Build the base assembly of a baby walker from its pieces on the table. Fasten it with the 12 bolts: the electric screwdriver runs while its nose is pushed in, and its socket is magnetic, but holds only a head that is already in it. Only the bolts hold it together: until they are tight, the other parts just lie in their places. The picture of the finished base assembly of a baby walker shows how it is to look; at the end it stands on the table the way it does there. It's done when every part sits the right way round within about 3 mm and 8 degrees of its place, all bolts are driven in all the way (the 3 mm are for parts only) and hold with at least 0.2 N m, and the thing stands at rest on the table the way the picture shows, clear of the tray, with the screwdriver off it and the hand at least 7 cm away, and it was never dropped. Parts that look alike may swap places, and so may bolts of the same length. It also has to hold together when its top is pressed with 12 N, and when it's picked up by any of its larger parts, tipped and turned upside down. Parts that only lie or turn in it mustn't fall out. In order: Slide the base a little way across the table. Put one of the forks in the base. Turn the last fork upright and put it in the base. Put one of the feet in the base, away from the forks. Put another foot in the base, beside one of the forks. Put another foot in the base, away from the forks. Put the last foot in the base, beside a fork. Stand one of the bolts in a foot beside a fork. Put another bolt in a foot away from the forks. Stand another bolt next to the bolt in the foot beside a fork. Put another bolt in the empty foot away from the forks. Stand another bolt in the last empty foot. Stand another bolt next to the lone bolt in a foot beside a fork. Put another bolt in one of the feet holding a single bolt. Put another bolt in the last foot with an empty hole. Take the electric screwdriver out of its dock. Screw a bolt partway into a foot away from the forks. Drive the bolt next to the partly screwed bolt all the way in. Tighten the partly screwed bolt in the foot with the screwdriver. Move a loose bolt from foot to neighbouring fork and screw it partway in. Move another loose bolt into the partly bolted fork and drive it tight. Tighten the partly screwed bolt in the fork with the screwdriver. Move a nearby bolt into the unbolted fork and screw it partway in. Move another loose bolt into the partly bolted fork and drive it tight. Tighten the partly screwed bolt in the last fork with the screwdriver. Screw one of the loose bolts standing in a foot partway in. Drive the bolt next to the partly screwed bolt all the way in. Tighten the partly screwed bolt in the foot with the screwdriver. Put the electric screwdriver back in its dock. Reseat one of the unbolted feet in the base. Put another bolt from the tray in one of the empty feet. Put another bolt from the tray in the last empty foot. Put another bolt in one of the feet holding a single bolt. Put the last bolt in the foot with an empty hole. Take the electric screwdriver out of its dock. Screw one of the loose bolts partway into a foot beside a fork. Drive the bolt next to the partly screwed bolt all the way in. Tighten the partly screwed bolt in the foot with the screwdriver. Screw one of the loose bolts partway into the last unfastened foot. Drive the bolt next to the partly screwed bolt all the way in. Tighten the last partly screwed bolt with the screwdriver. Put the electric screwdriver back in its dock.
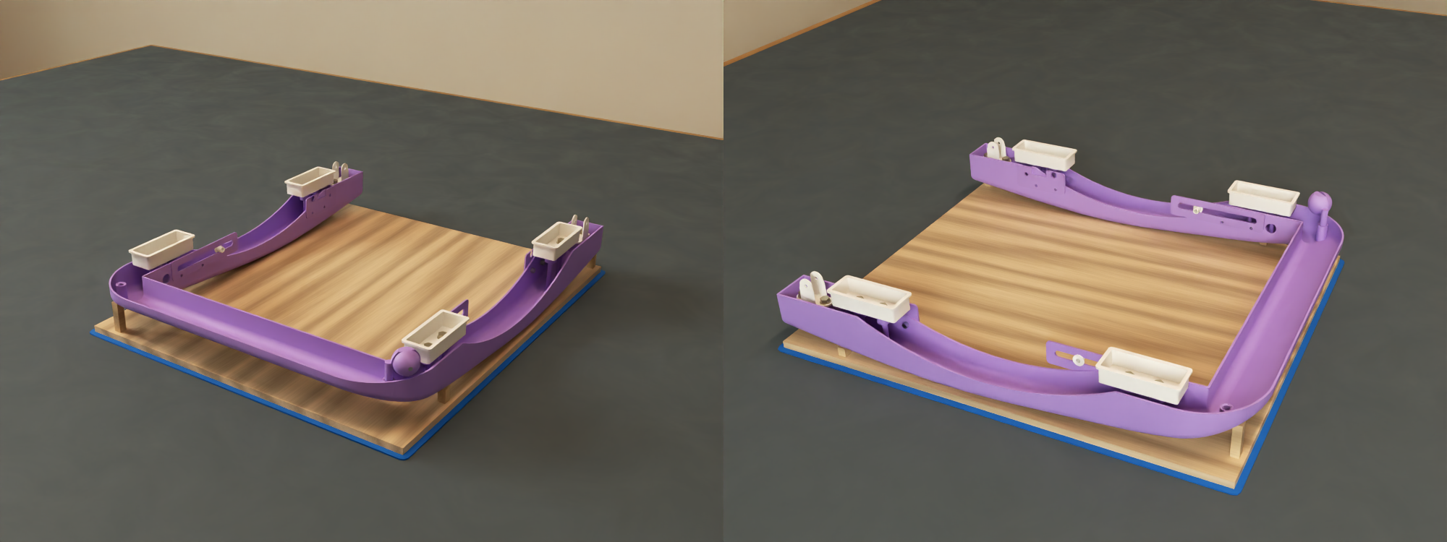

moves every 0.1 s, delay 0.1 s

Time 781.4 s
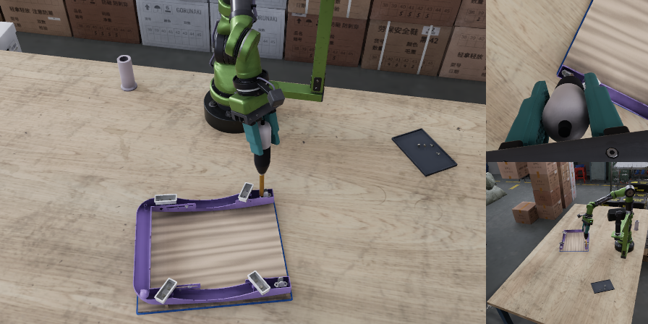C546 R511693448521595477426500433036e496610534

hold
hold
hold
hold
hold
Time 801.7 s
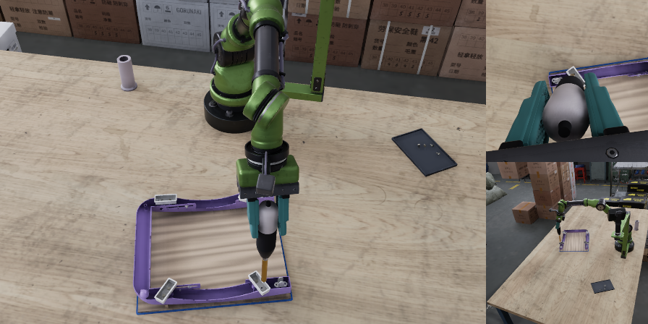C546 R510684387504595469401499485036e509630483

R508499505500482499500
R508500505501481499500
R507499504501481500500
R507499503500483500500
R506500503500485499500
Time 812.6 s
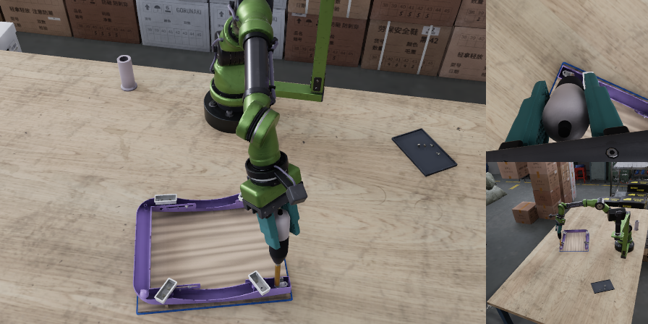C546 R517692390521595476423501436036e504631481

hold
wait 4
Re505501500
hold
hold
R500501500
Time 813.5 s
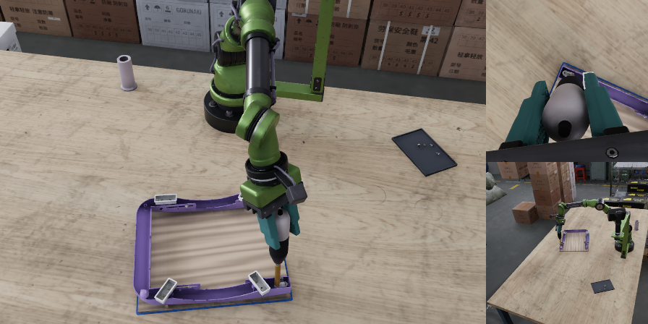C546 R517692390521595476423501436036e506631481

R500501501
hold
R499501502
R499501502
R499501502
R499500503
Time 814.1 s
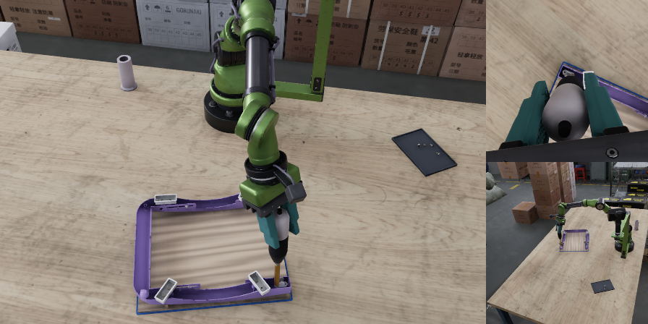C546 R517692390521595476423501436036e505631481

hold
hold
hold
hold
R500501500
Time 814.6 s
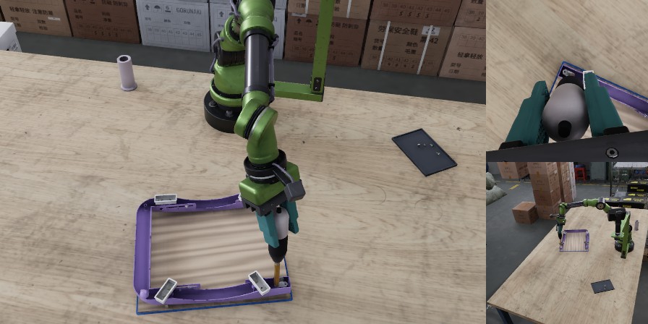C546 R517692391521595475423501436036e505630482

R500501499
R500501499
R500501499
hold
hold
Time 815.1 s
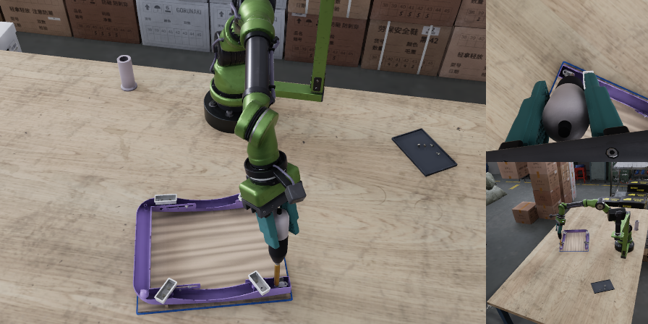C546 R517692390521595476423501436036e505631481

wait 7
R500502500
R500504500
R500504500
R500504500
hold
hold
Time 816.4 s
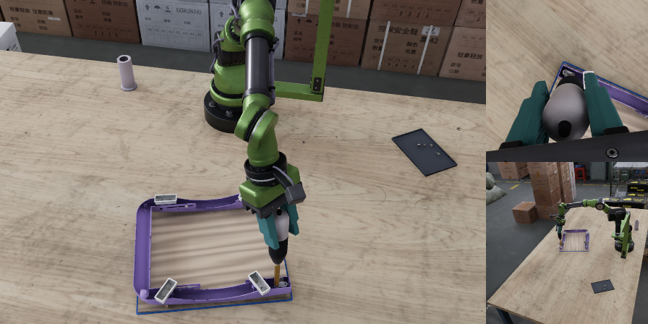C546 R517692390521595476423501436036e505631481

hold
hold
hold
hold
hold
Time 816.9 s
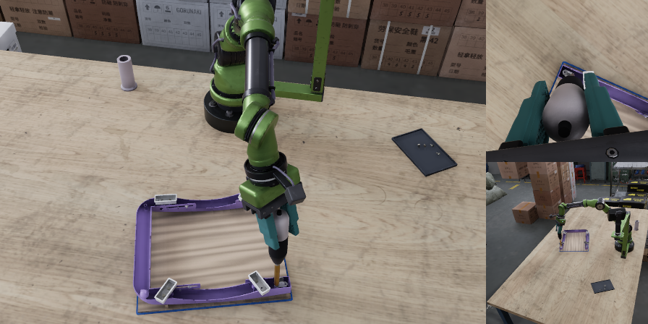C546 R517692390521595476423501436036e505631481

hold
R500501500
R500499500
R500499500
hold
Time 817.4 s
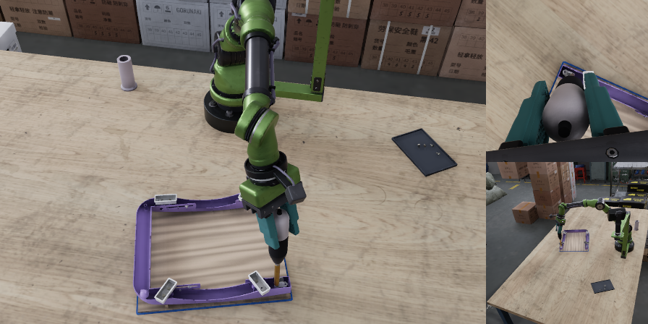C546 R517692390521595476423501436036e505631481

hold
hold
hold
hold
hold
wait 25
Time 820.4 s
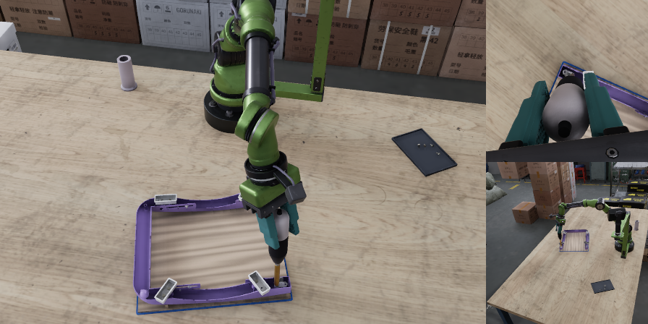C546 R517692390521595476423501436036e505631481

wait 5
R500498500
R500495500
R498487500
R494477501500501501500
R487477502500503501500
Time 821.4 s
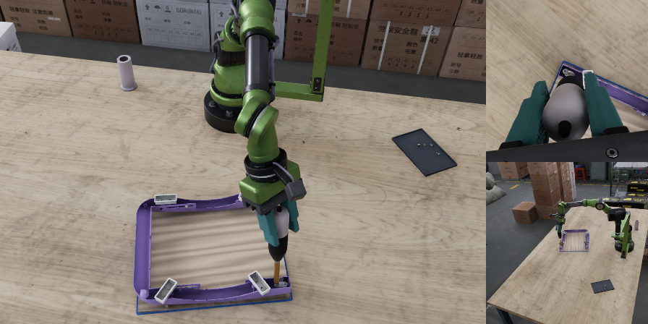C546 R516689390521595477423501437036e505631481

R481482502500504500500
R478491502500504500500
R481500502500504501500
R489505502
R496504501500501500500
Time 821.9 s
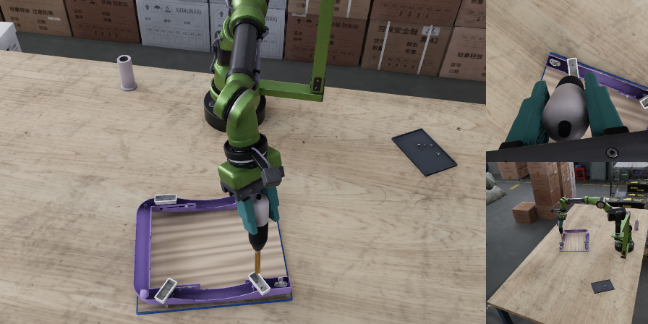C546 R507684391518595475419500442036e503629483

R499502501
hold
R500499500
hold
Re504501500
hold
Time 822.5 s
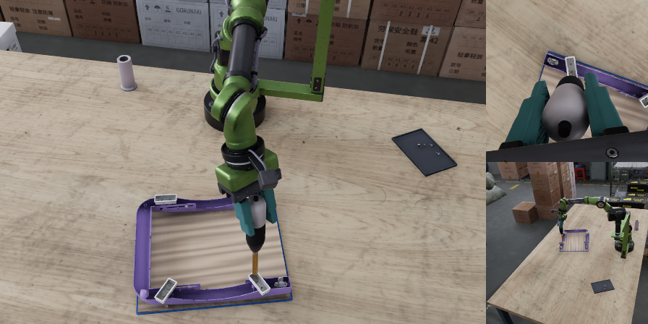C546 R507685392518595475418500442036e502628483

hold
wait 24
R500500500
R501502499
R502504498
R502506498
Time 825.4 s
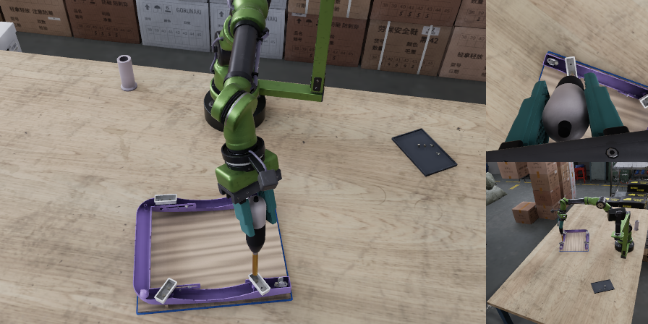C546 R507686391518595475418500442036e503629483

R501508498
R501507499
R500504500
hold
hold
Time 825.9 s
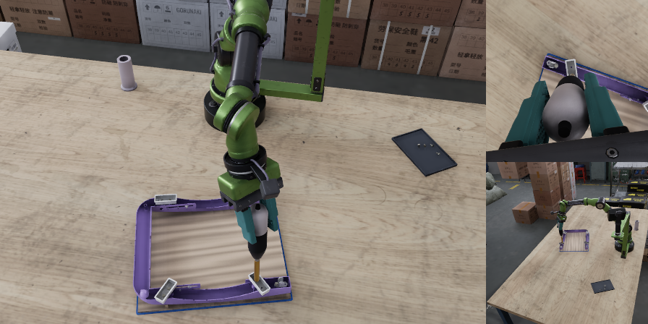C546 R507689390518595475418500442036e504630482

R500499500
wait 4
R500500501
hold
R500500500
hold
R500500500
R500500500
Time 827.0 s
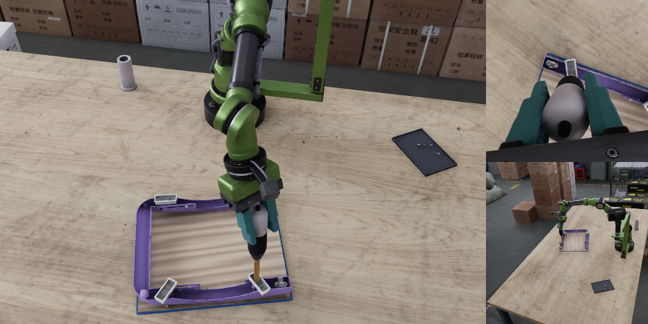C546 R507690391518595475418500442036e504630482

R500500500
R500500500
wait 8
R500501500
R499501500
R498501500
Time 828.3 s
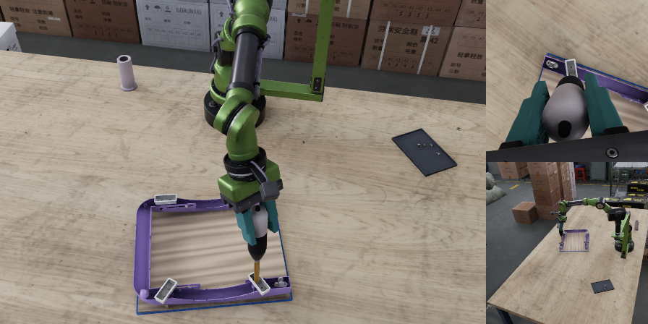C546 R507690391518595475418500442036e504630482

R498501499
R498501499
hold
R500501500
hold
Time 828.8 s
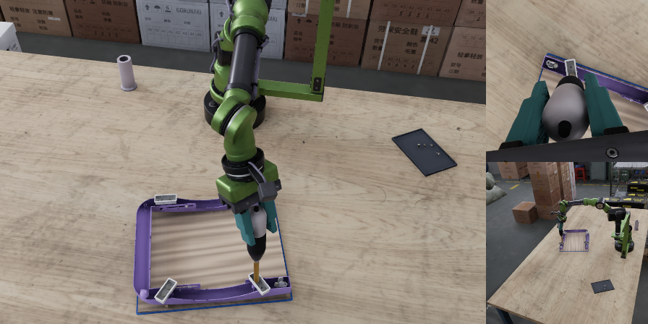C546 R507690390519595476418501442036e503630482

R501501501
R501501501500495501500
R501501501500488501500
R501501501500485500500
R501501501500485500500
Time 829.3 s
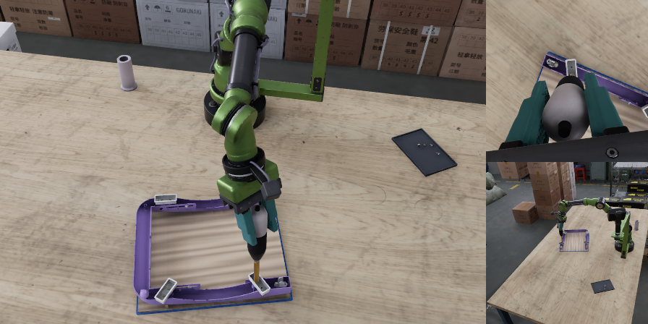C546 R507690391520595477423500436036e503630481

R501501501500485500500
R501501501500485500500
R501501501500485500500
R501501501500485501500
R500501501500485500500
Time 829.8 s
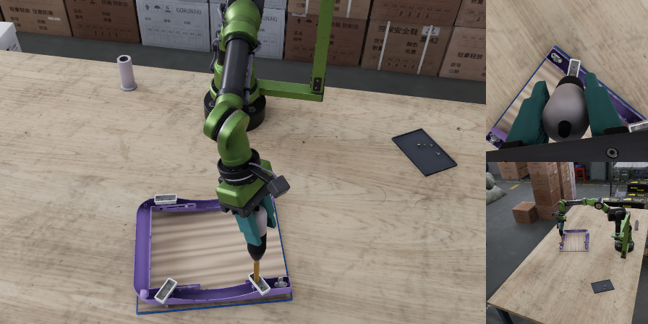C546 R508690391526595483444500417036e500632479

R500501501500486500500
R500501500500491500500
R500502500
R500502500
hold
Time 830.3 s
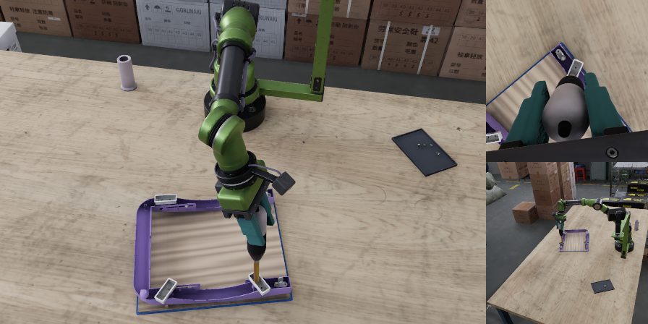C546 R508691392529595488461500408036e498635476

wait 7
R501500499500505500500
R502500498500511500500
R500501499500514500500
R498501500500515500500
R498499501500515500500
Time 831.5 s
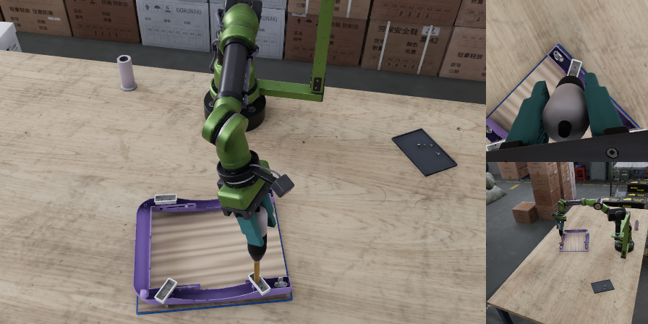C546 R508691391526595485450500414036e499633478

R500499501500515500500
R500499499501515500500
R499499497501515500500
R498499497500514500500
R499499499500514500500
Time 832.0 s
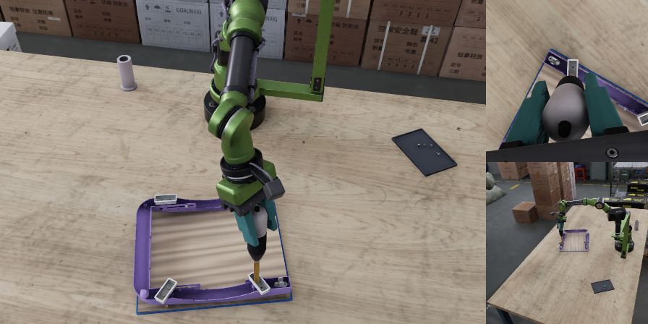C546 R507691391521595478427501431036e502631481

R499499500500515501500
R499499500500515501500
R499499500500515500500
R499499500500515500500
R499499499500515500500
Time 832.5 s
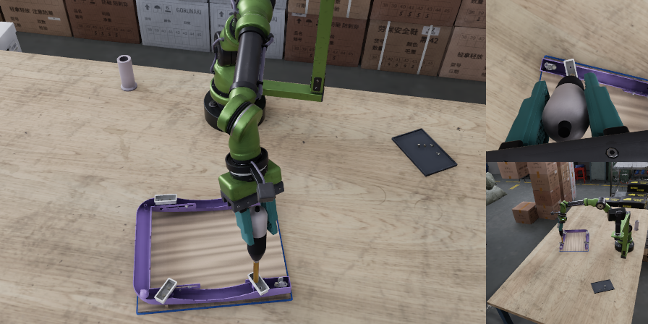C546 R507691391514595473411500454036e506629483

R499499499500514500500
R499499500500514500500
R499499500500515500500
R499499500500515500500
R499499500500514500500
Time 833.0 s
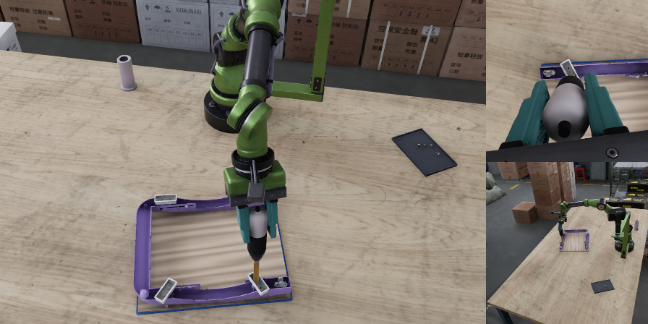C546 R506691390506595470402500481036e510629484

R499500500500509500500
hold
hold
hold
hold
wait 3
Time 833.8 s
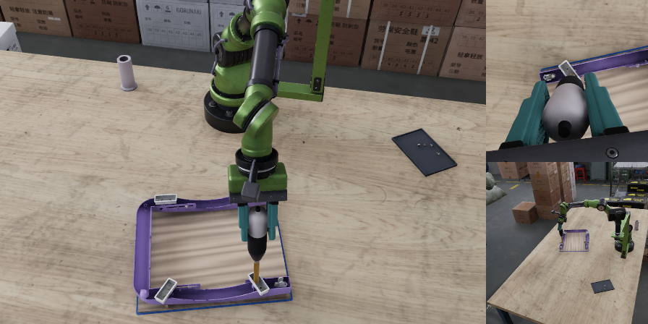C546 R506691390502595470400501494036e512629485

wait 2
R500498500
R500494500
R500486500
R501479500500499500500
R503482500500496500500
R506489500499493500500
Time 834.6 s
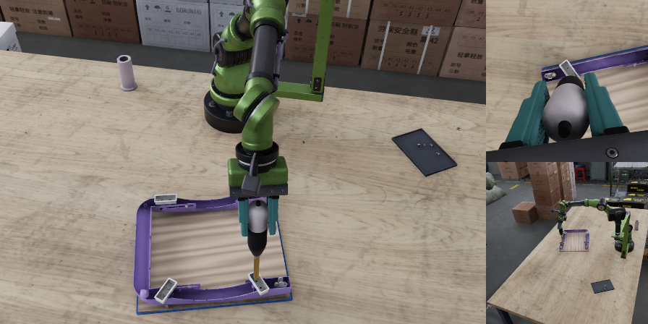C546 R506686390502595470400500493036e511629485

R510495500499488500500
R513497501500485500500
R515499501500483500500
R515499501500482500500
R515499501500482500500
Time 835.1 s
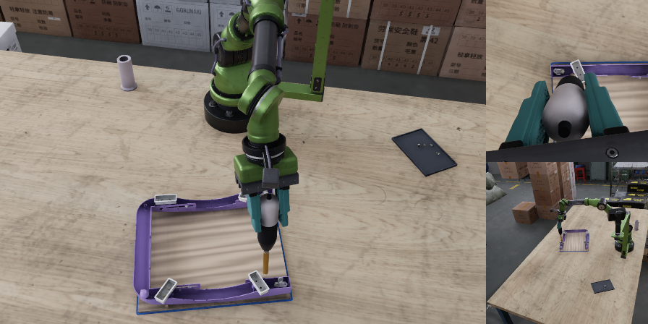C546 R512683390509595471404500471036e510629485

R515499501500482500500
R514500502500483500500
R512500502500485500500
R509502501500489499500
R505504500500493500500
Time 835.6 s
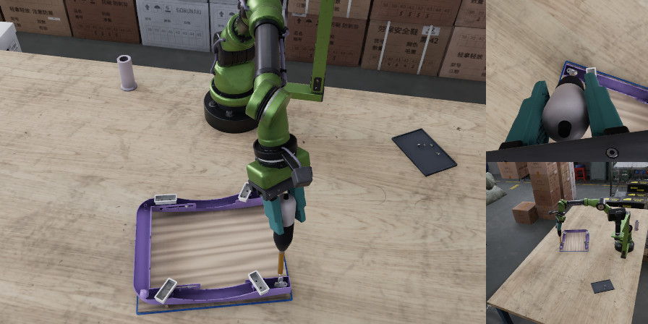C546 R520684391518595475419500442036e509630483

R503505500500496500500
R501504501
R500502501
R500500500
hold
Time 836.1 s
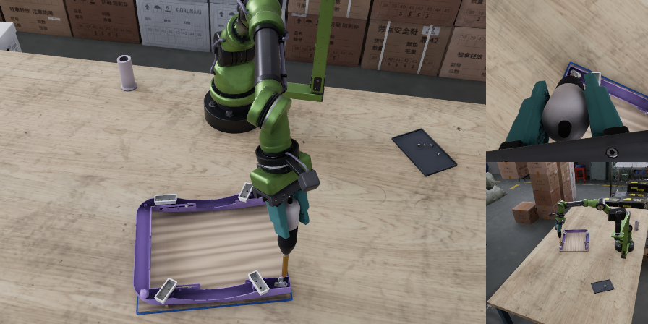C546 R521686391520595477423500436036e508630483

hold
hold
hold
hold
hold
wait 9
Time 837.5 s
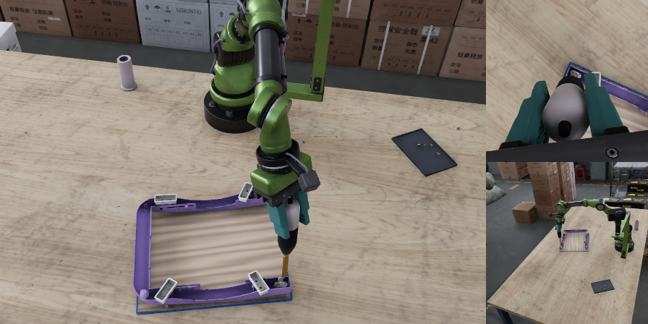C546 R521686391520595477423500436036e508630482

hold
hold
hold
hold
hold
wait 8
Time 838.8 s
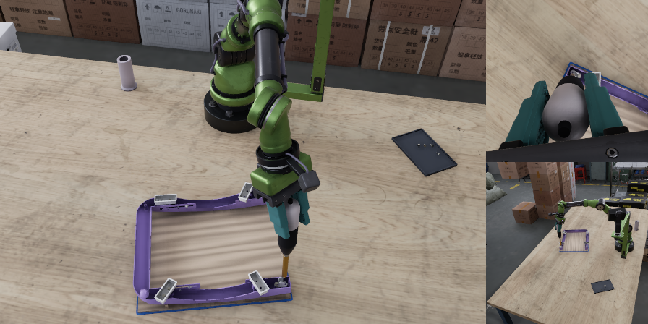C546 R521686391520595477423500436036e508630482

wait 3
R501501500
R501503499
R501507498
R501508498
R501507499
R501503500
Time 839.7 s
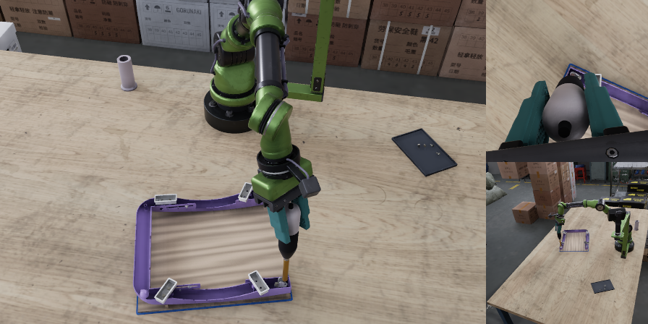C546 R521689390520595477423500436036e509631482

hold
R500499500
hold
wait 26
R500500500
R500501500
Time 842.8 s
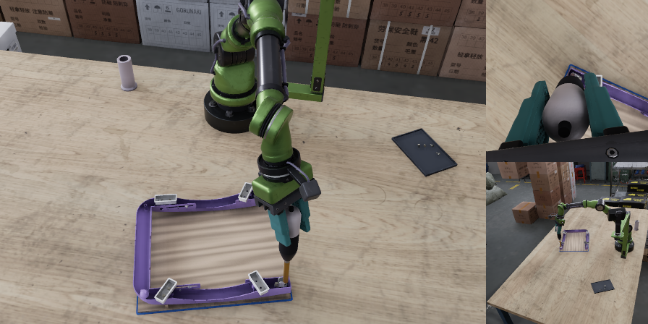C546 R522690390520595477423500436036e509631481

R500502501
hold
R500500500
hold
hold
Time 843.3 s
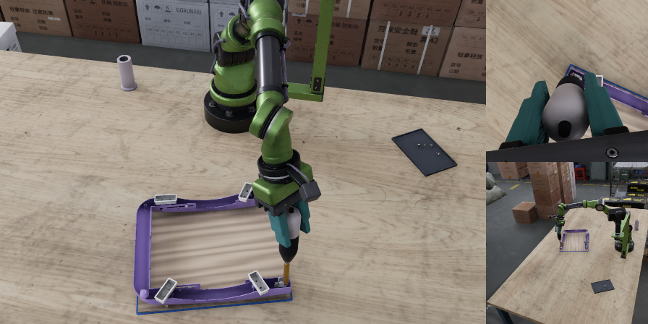C546 R522691390520595477423500436036e509631482

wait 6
R500499500
hold
R500500499
hold
R500500500
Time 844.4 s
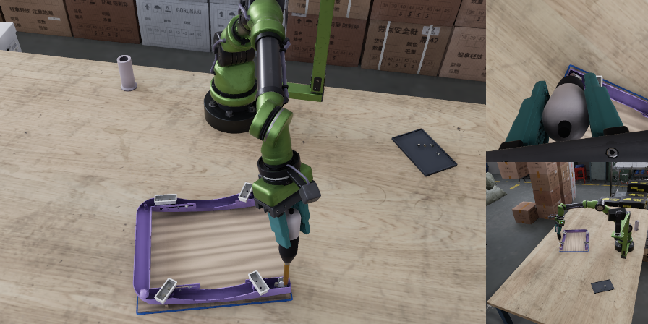C546 R522692390520595477423500436036e509632481

R500500501
hold
R500500500
hold
hold
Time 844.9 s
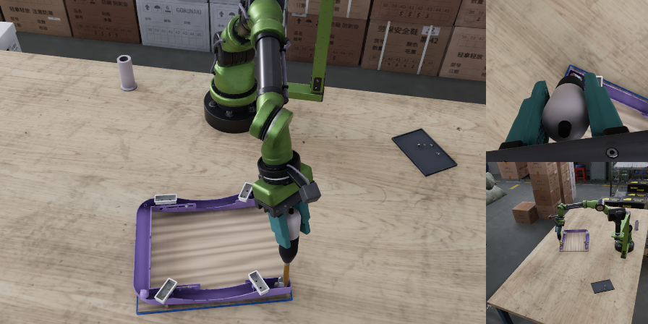C546 R522692390520595476423500436036e509632481

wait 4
R500500501
R500500502
R500500503
R500500503
R500500502
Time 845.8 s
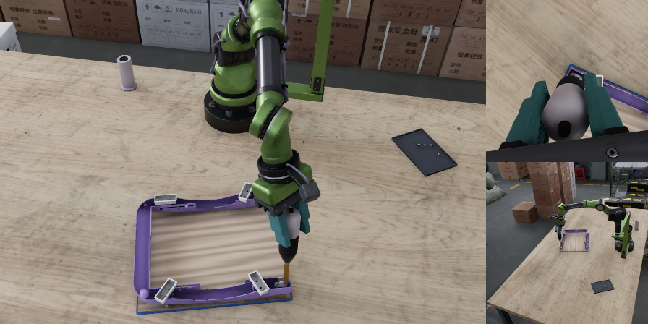C546 R522692391520595476423500436036e509631482

R500500501
R500500500
R500500499
hold
hold
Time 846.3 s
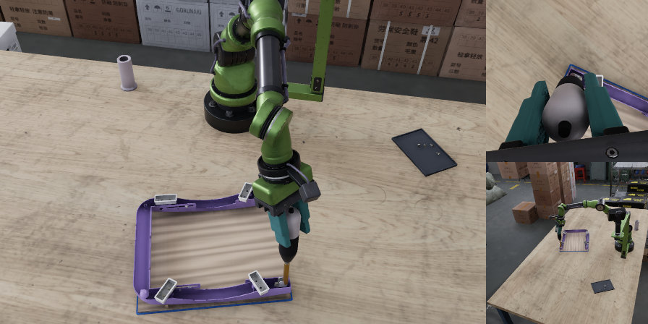C546 R522692391520595476423500436036e509631482

hold
R500500500
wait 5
R500501500
R500502500
R500503500
R500504500
R500505500
R500506500
R500506500
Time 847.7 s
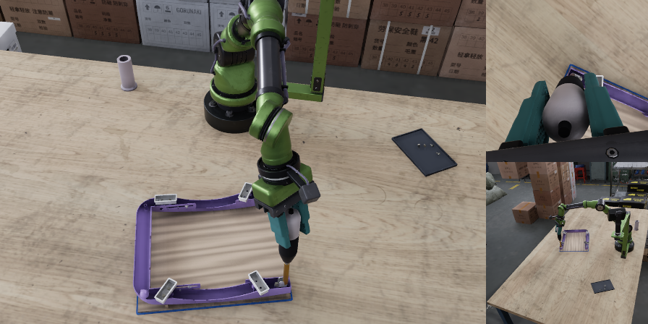C546 R522692391520595476423500436036e509631482

R500506500
R500506500
R500506500
hold
hold
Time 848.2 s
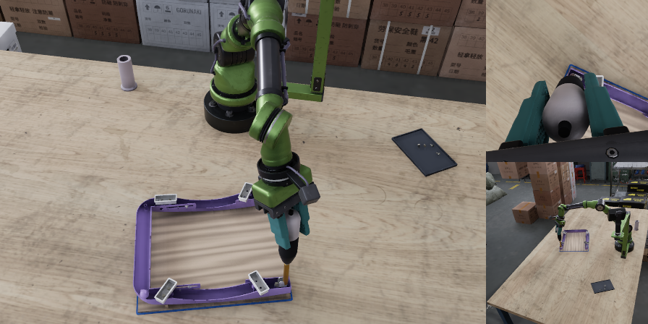C546 R522693391520595476423500436036e509631482

hold
hold
hold
hold
hold
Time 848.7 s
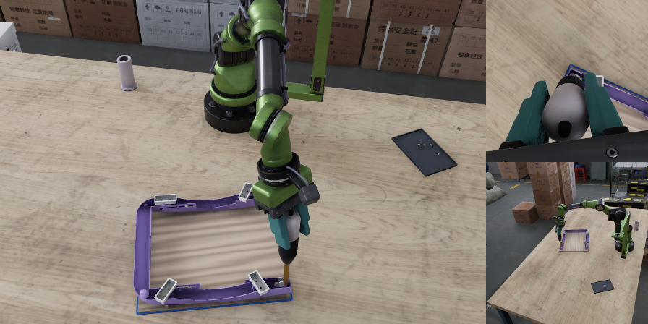C546 R522693391520595476423500436036e509631482

hold
hold
hold
hold
hold
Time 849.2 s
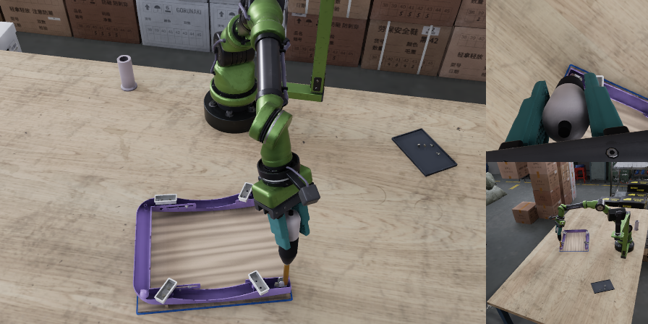C546 R522693391520595476423500436036e509631482

hold
hold
hold
hold
hold
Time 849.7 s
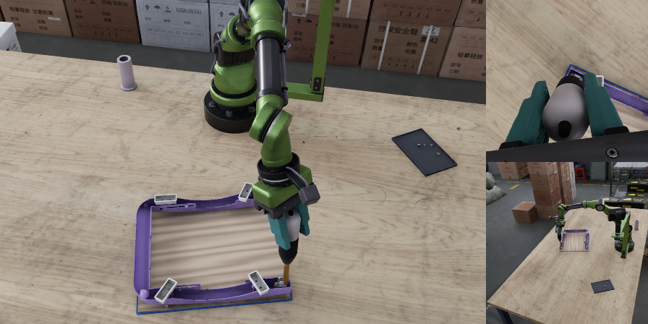C546 R522693391520595476423500436036e509631482

hold
hold
hold
hold
hold
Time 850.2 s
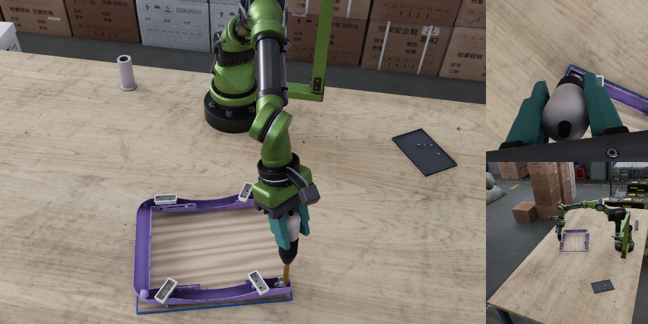C546 R522693391520595476423500436036e509631482

hold
hold
hold
hold
hold
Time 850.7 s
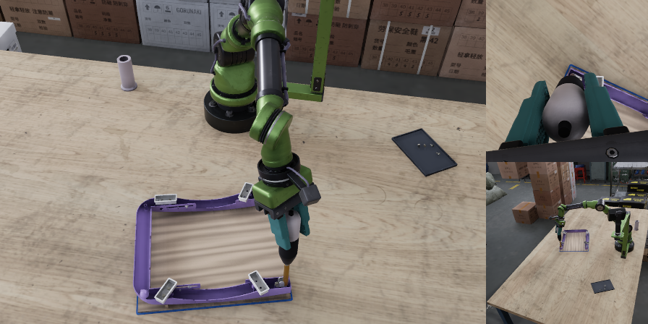C546 R522693391520595477424500435036e509631481

hold
hold
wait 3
R500503500
R500500500
R500493500
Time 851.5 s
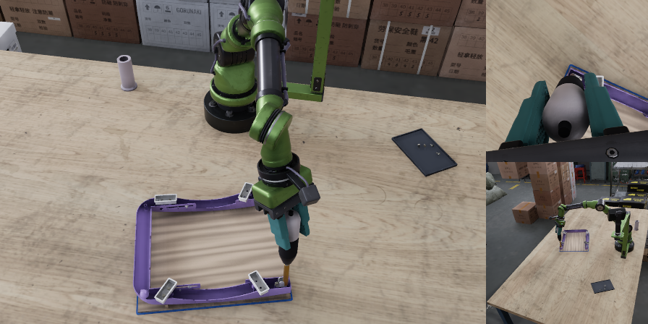C546 R522693391520595476423500436036e509631482

R499484500
R497474500
R494471500
R493477500
R491485501
